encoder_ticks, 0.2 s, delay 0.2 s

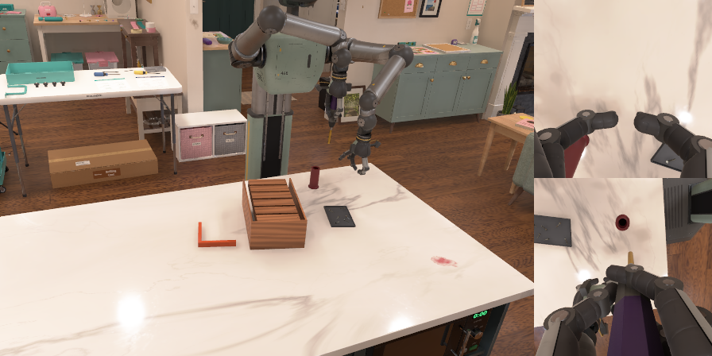R joints 124 5 -104 105 -70 30 18, 421 54 1095, 0 0 -100, -99 11 0, 23, tips 0 -11 144, 23 -7 141, 0 30 146, -23 -7 141. L joints 101 24 -126 98 -59 8 -17, 505 149 862, -5 -1 -100, 100 1 -5, 14, tips 0 20 129, 23 -103 129, 0 -12 131, -23 -102 129. Torso joints 760. Base. Camera 1982 -926 1729, -81 36 -46, 38 92 5
3456,2100,869,3244,1250,2385,2253,23,0,-11,144,23,-7,141,0,30,146,-23,-7,141,3195,2324,617,3165,1382,2144,1855,14,0,20,129,23,-103,129,0,-12,131,-23,-102,129,760,0,0,2048

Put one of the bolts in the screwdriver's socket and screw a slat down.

3456,2101,869,3243,1250,2387,2252,9,0,15,128,23,-8,140,0,-1,136,-23,-8,141,3194,2322,617,3163,1381,2144,1855,0,0,14,126,23,-96,135,0,-2,125,-23,-96,134,760,60,-63,2050
